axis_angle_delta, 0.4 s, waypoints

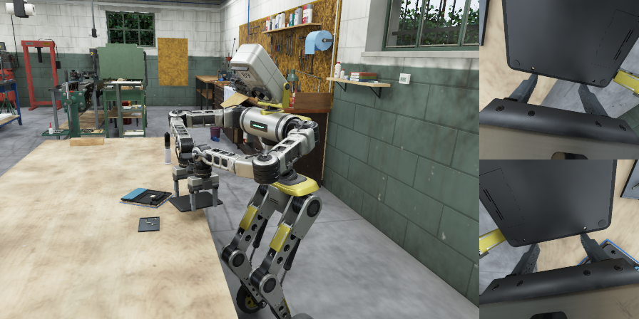R 394 -112 829, -2 -4 -100, 100 -7 -2, 80. L 406 56 833, -1 6 -100, -100 7 1, 80. Base. Camera 1044 1192 1395, -55 -79 -28, -82 57 2

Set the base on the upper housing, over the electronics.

right position: -0.5 -0.5 0.3; rotation: 0.73 -0.13 -0.67 3.8; gripper: 8.0
left position: -0.1 -3.4 0.2; rotation: -0.73 -0.01 -0.69 3.9; gripper: 8.0
base: 4.8 -0.5 -12.6
